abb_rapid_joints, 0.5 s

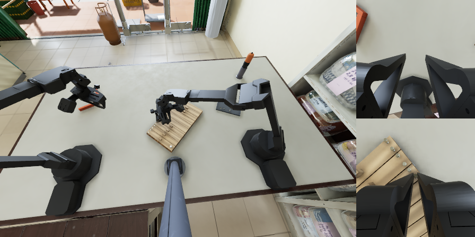R joints 65 38 71 16 54 -44, 257 72 36, -8 36 -93, 98 21 0, 6. L joints 28 -14 120 0 74 -1, 302 342 149, 1 0 -100, -48 -87 -1, 34. Head -6 60. Camera -94 -7 652, 50 -5 -87, -10 -100 0
T_ROB_R: MoveAbsJ [65.5,38.3,71.4,16.0,53.8,-44.5], vmax, fine, tool0;
T_ROB_R: g_MoveTo 6.1;
T_ROB_L: MoveAbsJ [28.2,-14.3,119.8,-0.4,74.1,-0.7], vmax, fine, tool0;
T_ROB_L: g_MoveTo 33.7;
Set_head [-5.6,60.0];

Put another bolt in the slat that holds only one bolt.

T_ROB_R: MoveAbsJ [61.7,33.3,87.0,40.6,37.0,-69.7], vmax, fine, tool0;
T_ROB_R: g_MoveTo 1.6;
T_ROB_L: g_MoveTo 33.4;
